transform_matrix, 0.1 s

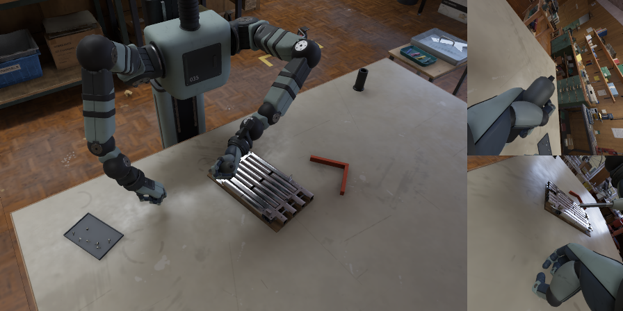R 384 -338 31, -10 -16 -98, 38 91 -19, 4, tips 15 28 90, 15 52 92, 5 36 60, -9 34 55. L 513 -206 211, -9 -98 19, -78 19 59, 0, tips 31 -54 86, 16 -28 62, 5 -27 61, -8 -24 57. Base. Camera 1101 -506 939, -59 38 -71, 54 84 1
right matrix: -0.918 0.383 -0.104 0.384 0.395 0.905 -0.157 -0.338 0.034 -0.185 -0.982 0.031; gripper: 0.004; thumb: 0.015 0.028 0.090; index: 0.015 0.052 0.092; middle: 0.005 0.036 0.060; ring: -0.009 0.034 0.055
left matrix: 0.613 -0.784 -0.092 0.513 0.098 0.191 -0.977 -0.206 0.784 0.590 0.194 0.211; gripper: 0.000; thumb: 0.031 -0.054 0.086; index: 0.016 -0.028 0.062; middle: 0.005 -0.027 0.061; ring: -0.008 -0.024 0.057
base: 0.000 0.000 0.000

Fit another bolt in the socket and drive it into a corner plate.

right matrix: -0.783 0.602 -0.158 0.386 0.622 0.765 -0.169 -0.363 0.019 -0.231 -0.973 0.033; thumb: 0.015 0.027 0.091; index: 0.015 0.051 0.091; middle: 0.005 0.036 0.062
left matrix: 0.400 -0.892 -0.210 0.479 0.077 0.261 -0.962 -0.185 0.913 0.369 0.173 0.246; thumb: 0.029 -0.064 0.080; index: 0.017 -0.037 0.045; middle: 0.005 -0.037 0.047; ring: -0.009 -0.035 0.042
